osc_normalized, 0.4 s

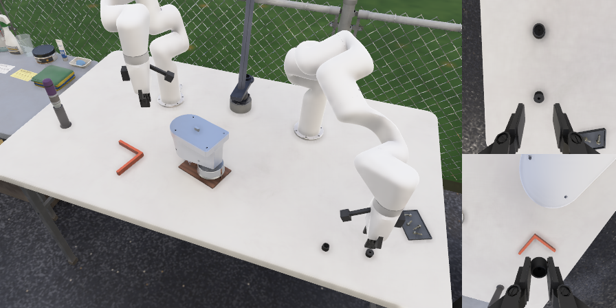R 430 -202 295, 0 -1 -100, 91 41 -1, 22. L 583 603 103, 0 -1 -100, -98 -18 0, 40. Camera 1255 409 1010, -66 -24 -71, -34 94 0

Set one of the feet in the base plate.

[0.036, 0.447, -0.114, 0.008, 0.008, 0.093, 0.99, -0.021, 0.103, -0.172, -0.004, 0.003, 0.046, 0.11]
